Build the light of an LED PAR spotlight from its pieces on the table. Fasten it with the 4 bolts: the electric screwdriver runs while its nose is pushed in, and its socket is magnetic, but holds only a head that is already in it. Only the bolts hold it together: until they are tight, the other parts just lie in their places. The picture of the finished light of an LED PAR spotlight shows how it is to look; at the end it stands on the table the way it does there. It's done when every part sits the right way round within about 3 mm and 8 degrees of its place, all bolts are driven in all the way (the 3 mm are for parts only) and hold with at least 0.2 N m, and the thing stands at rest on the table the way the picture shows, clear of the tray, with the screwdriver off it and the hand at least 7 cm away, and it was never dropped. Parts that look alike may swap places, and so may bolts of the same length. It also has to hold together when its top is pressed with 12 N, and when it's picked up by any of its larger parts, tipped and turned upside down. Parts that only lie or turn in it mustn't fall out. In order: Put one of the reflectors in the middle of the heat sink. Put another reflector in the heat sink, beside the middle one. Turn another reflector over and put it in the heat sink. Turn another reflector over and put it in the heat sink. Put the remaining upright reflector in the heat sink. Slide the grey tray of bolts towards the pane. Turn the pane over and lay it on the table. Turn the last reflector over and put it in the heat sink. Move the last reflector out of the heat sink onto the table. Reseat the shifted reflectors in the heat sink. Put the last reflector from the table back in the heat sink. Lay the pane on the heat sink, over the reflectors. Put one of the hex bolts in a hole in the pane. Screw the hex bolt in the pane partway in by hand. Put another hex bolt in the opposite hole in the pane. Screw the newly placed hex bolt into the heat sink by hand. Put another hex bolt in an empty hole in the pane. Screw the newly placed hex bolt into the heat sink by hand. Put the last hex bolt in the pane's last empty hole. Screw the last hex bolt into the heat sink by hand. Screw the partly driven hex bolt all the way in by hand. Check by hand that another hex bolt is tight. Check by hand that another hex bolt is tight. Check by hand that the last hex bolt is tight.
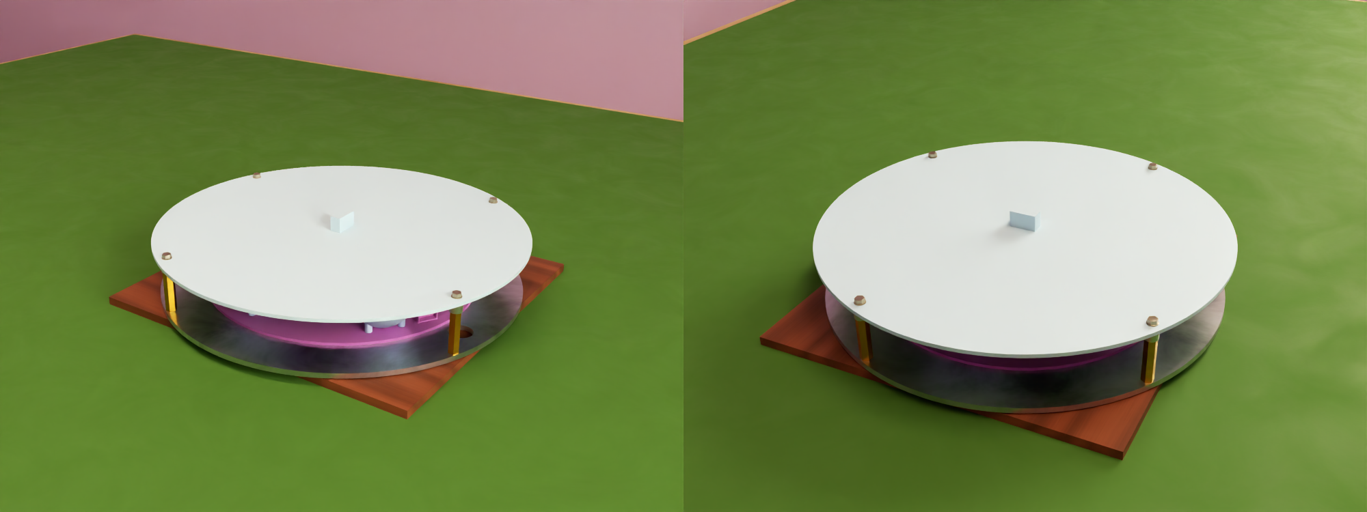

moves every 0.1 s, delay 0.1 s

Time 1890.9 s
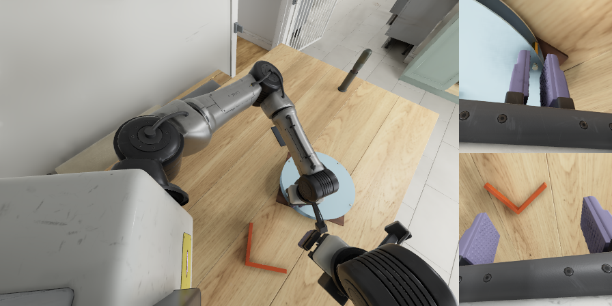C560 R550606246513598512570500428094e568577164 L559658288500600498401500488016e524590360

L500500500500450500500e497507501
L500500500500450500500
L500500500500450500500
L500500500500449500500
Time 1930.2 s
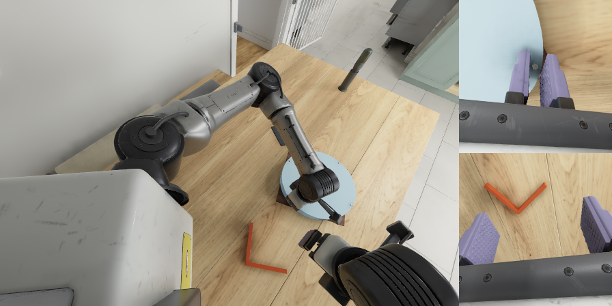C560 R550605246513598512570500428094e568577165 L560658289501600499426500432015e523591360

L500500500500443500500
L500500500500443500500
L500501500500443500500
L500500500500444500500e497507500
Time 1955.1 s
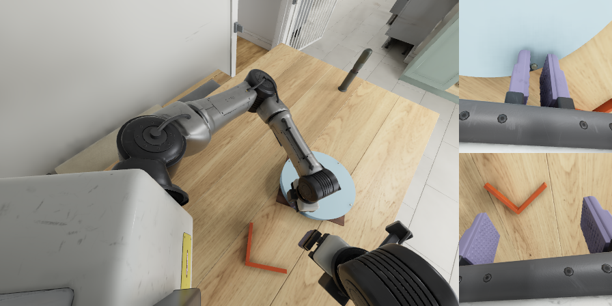C560 R550605246513598512570500428094e568577164 L560658289501600500522500402015e521597360

L500500501500444500500
L500500501500444500500
L500500500500444500500
L500500500500444500500e496508499
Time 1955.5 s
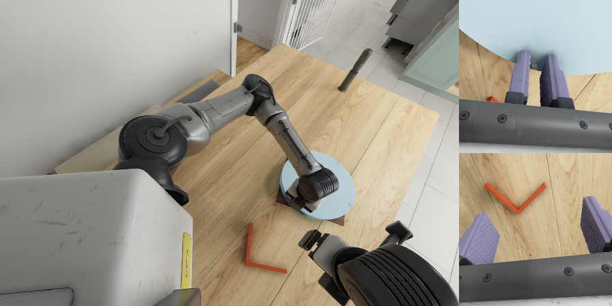C560 R550605246513598512570500428094e568577164 L560658290500600501585501448015e519601360

L500500500500450499500
L500500500500471499500
L500500500500490500500
L500500500
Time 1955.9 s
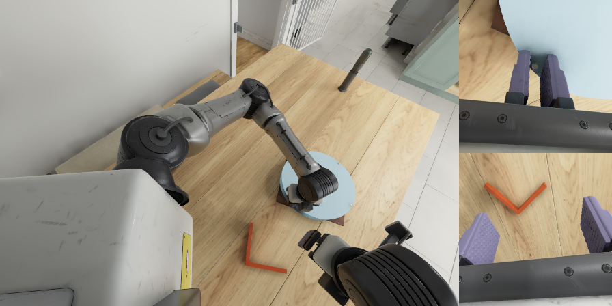C560 R550605246513598512570500428094e568577164 L559659290500600501600500492015e518603359

hold
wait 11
L500500500500500500484
hold
hold
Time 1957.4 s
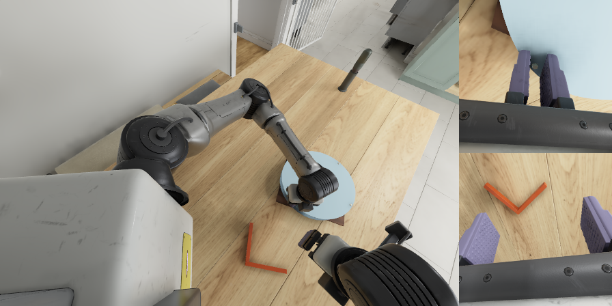C560 R550605246513598512570500428094e568577164 L560659290500600501600500492015e518603359

hold
hold
hold
L500500500500510500500
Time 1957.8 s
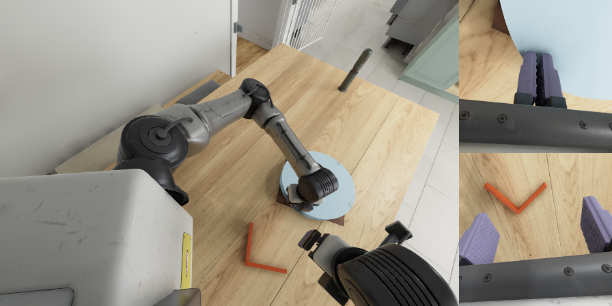C560 R550605246513598512570500428094e568577164 L559659290500600501600500492005e518603359

L500500500500531500500
L500500500500548500500
L500500500500555500500e506489502
L500500500500556500500
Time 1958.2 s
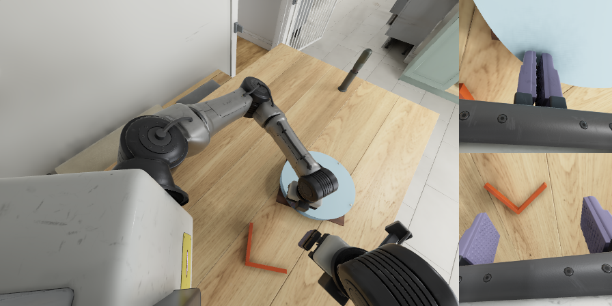C560 R550605246513598512570500428094e568577164 L560658290501600501584500446004e519600360

L500500500500556500500
L500500499500556500500e505489500
L500500499500556500500
L500500499500556500500
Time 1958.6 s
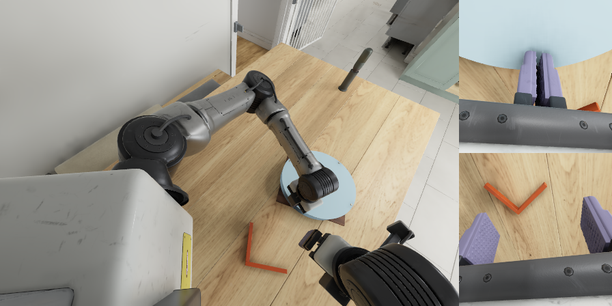C560 R550605246513598512570500428094e568577165 L560658289501600500520500402004e521595360

L500500500500556500500
L500500500500556500500e505490500
L500500500500556500500
L500500500500556500500
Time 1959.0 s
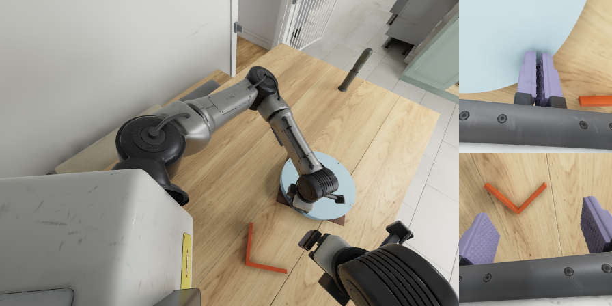C560 R550604246513598512570500428094e568577165 L560658289501600499443500418004e523591360

L500500499500557500500
L500500500500556500500e505489498
L500500500500556500500
L500500500500556500500
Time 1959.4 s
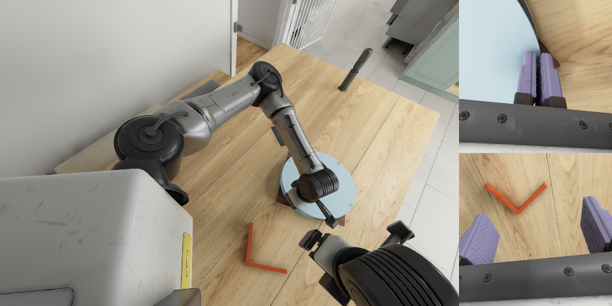C560 R550605246513598512570500428094e568577165 L559658289500600498401500484004e525588360

L500501500500556500500
L500501500500557500500
L500501500500557500500e506489498
L500501500500556500500
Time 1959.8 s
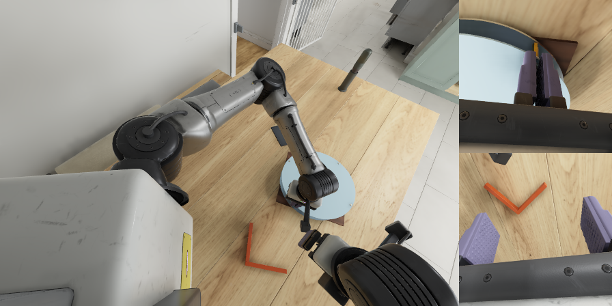C560 R550605246513598512570500428094e568577164 L559659289499600498420500561004e526585359

L500500500500556500500
L500500500500556499500
L500500500500556499500
L500500500500556500500e505489497
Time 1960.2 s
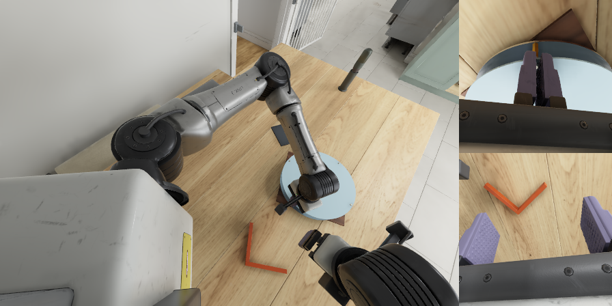C560 R550605246513598512570500428094e568577164 L559658289499600499488501599004e528581359

L500500500500557500500
L500500500500546500515
L500500500500525500511
hold
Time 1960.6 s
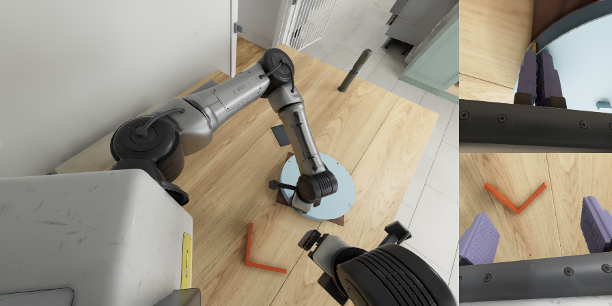C560 R550606246513598512570500428094e568577164 L559659290499600500555501584004e530579358

hold
hold
hold
L500500500500490500500
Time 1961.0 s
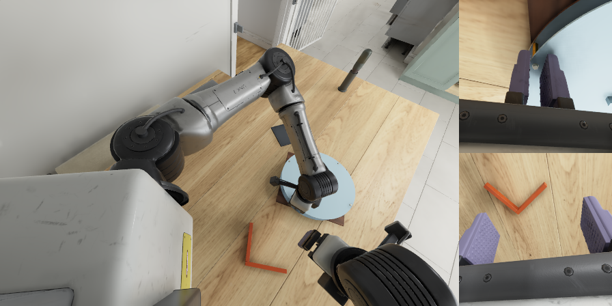C560 R550606246513598512570500428094e568577164 L559659290499600500557501582015e530579358

L500500500500469500500
L500500500500451500500
L499500500500444500500e497507502
L499500500500444500500
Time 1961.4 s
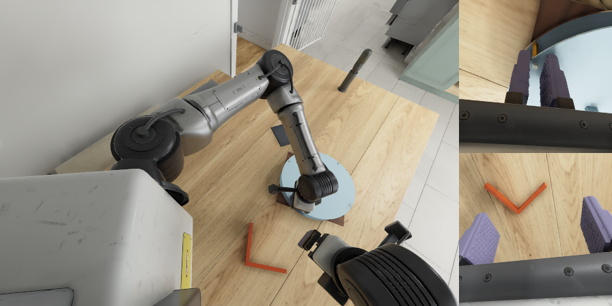C560 R550605246513598512570500428094e568577164 L559659290498600499512501599015e528581358

L500500500500444500500
L500500500500444500500
L500500500500444500500
L500500500500443500500e497507501
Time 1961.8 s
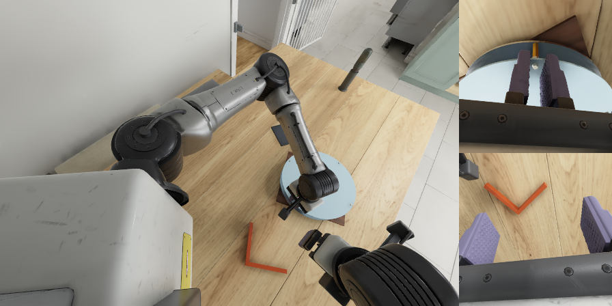C560 R550605246513598512570500428094e568577165 L559658289499600499437500578015e526585359

L500500500500443500500
L500500500500444500500
L500501500500444500500
L500501500500444500500e496507501
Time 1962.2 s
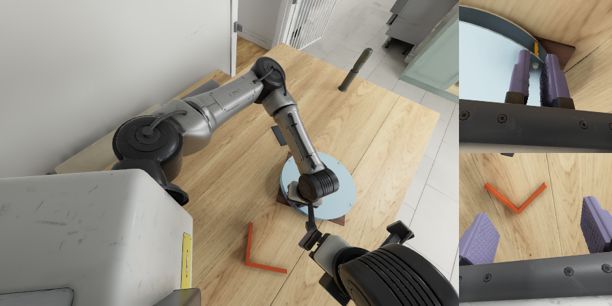C560 R550604246513598512570500428094e568577165 L559658289500600498400500508015e525588360

L500500500500444500500
L500500500500444500500
L500501500500444500500
L500500500500444500500e497508500
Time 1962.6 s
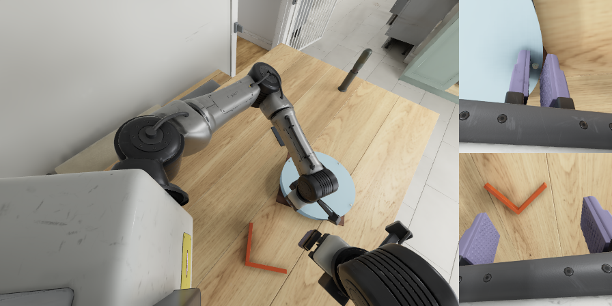C560 R550605246513598512570500428094e568577164 L559659289501600499425500434015e523592360

L501500500500443500500
L500500500500443500500
L500500500500444500500
L499500500500444500500e496507500
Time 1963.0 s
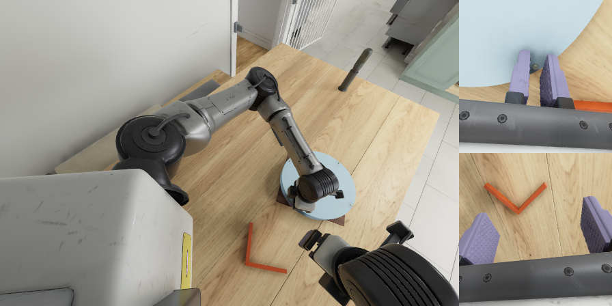C560 R550605246513598512570500428094e568577165 L560658289501600500496500400015e521596360

L500500500500444500500
L500500500500444500500
L500500500500444500500
L500500500500443499500e496509499
